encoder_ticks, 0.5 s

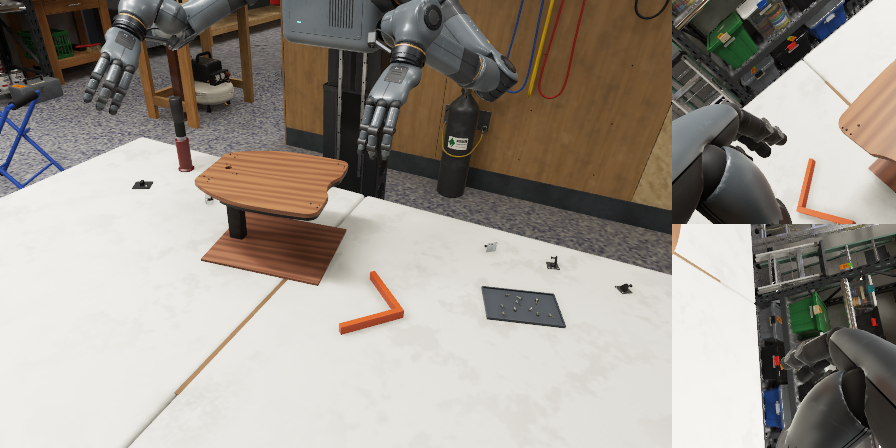R joints 33 50 -30 111 33 -64 -5, 662 -210 1094, 43 -32 -84, 70 71 8, 96, tips 17 -13 122, 29 106 123, 6 107 125, -18 107 121. L joints 2 51 0 131 40 -85 31, 511 325 1066, 0 0 -100, -100 0 0, 96, tips 17 13 122, 29 -106 123, 6 -107 125, -18 -107 121. Torso joints 743. Base. Camera 1301 622 1406, -76 -37 -54, -45 89 2
2427,2615,1703,3314,2422,1320,1991,96,17,-13,122,29,106,123,6,107,125,-18,107,121,2075,2627,2049,3534,2499,1082,2401,96,17,13,122,29,-106,123,6,-107,125,-18,-107,121,743,0,0,2048

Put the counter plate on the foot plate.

2374,2604,1817,3320,2556,1178,2221,96,17,-13,122,29,106,124,6,107,125,-18,107,121,2075,2627,2048,3533,2497,1084,2400,96,17,13,122,29,-106,123,6,-107,125,-18,-107,121,744,0,0,2048
